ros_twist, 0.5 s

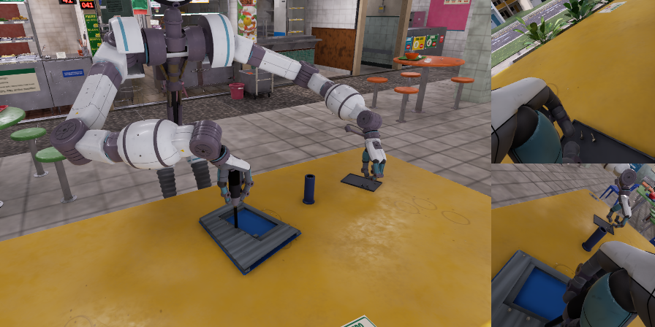R 642 0 905, 3 -5 -100, -26 96 -5, 23, tips 20 31 152, 33 71 153, 9 77 154. L 598 636 792, -1 -12 -99, -98 20 -2, 1, tips 24 -43 133, 27 -73 135, 9 -55 93. Base. Camera 1529 -368 1458, -83 38 -42, 43 90 -3

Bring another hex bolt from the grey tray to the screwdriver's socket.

right_twist: {linear: {x: -0.001, y: 0.000, z: 0.002}, angular: {x: 0.00, y: 0.00, z: 0.00}}
right_gripper: {position: 0.008}
right_thumb: {thumb_x: 0.000, thumb_y: 0.000, thumb_z: 0.000}
right_index: {index_x: 0.000, index_y: 0.000, index_z: 0.000}
right_middle: {middle_x: 0.000, middle_y: 0.000, middle_z: 0.000}
left_twist: {linear: {x: 0.000, y: 0.000, z: 0.000}, angular: {x: 0.00, y: 0.00, z: 0.00}}
left_gripper: {position: 0.001}
left_thumb: {thumb_x: 0.000, thumb_y: 0.000, thumb_z: 0.000}
left_index: {index_x: 0.000, index_y: 0.000, index_z: 0.000}
left_middle: {middle_x: 0.000, middle_y: 0.000, middle_z: 0.000}
cmd_vel: {linear: {x: 0.000, y: 0.000}, angular: {z: 0.000}}
